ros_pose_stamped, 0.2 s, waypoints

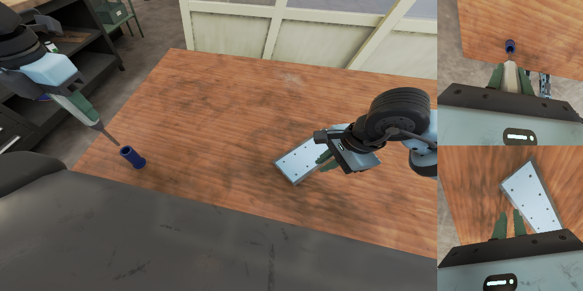R 433 -244 872, 0 0 -100, 93 37 -1, 15. L 352 360 1027, 0 0 -100, -1 -100 0, 30. Base. Camera 191 16 1267, 51 12 -85, 22 -97 0
right_pose: {position: {x: 0.4326, y: -0.2441, z: 0.8721}, orientation: {x: -0.561, y: -0.827, z: 0.002, w: 0.001}}
right_gripper: {position: 0.0150}
left_pose: {position: {x: 0.3519, y: 0.3604, z: 1.0267}, orientation: {x: 1.000, y: -0.005, z: -0.001, w: 0.001}}
left_gripper: {position: 0.0296}
base: {forward: 0.0000, left: 0.0000, turn_left: 0.000}

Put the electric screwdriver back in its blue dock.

right_pose: {position: {x: 0.4326, y: -0.2443, z: 0.8720}, orientation: {x: -0.561, y: -0.827, z: 0.002, w: 0.001}}
left_pose: {position: {x: 0.3519, y: 0.3604, z: 1.0280}, orientation: {x: 1.000, y: -0.002, z: -0.003, w: 0.003}}
left_gripper: {position: 0.0145}
base: {forward: 0.0000, left: 0.0002, turn_left: 0.000}
